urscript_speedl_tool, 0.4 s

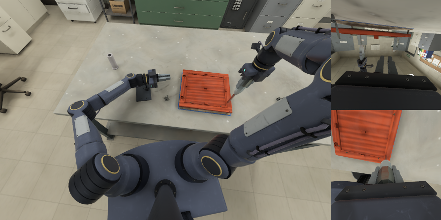R 368 478 376, 0 100 1, 99 0 14, 34. L 18 596 533, 99 0 14, -14 0 99, 11. Base. Camera 689, 0 89 45, 100 0 0

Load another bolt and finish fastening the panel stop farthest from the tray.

speedl(in_tool([-0.001, -0.002, 0.008, 0.00, 0.00, 0.00]), a=5) # right
rq_move(253) # right
speedl(in_tool([0.000, 0.000, 0.000, 0.00, 0.00, 0.00]), a=5) # left
rq_move(230) # left
set_base([0.000, 0.000, 0.000])
